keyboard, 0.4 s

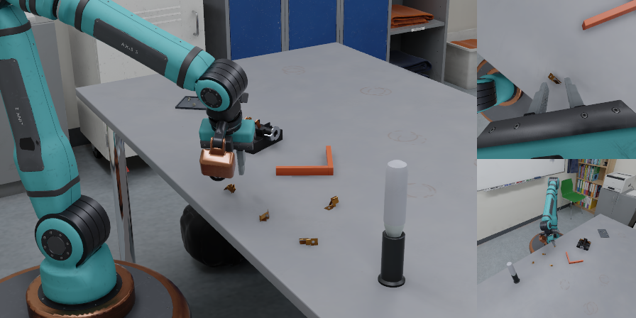R -38 700 1574, 5 95 32, 98 0 -17, 33. Base. Camera 764, -1 40 92, 100 3 0

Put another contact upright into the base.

> d6 f10 s5 i6 q26 j1 x13
